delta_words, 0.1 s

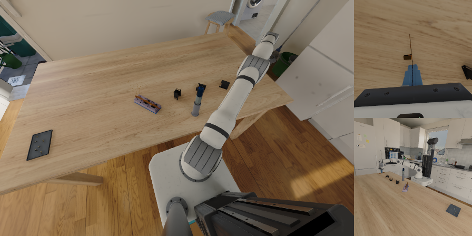R 519 590 727, -1 100 -3, -81 -3 -58, 1. Base. Camera 1397, 0 86 51, 100 0 0

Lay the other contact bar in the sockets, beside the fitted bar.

R left 36 up 27 near 14 tipnear 3 ccw 1 tipleft 3 open 3 B500500500
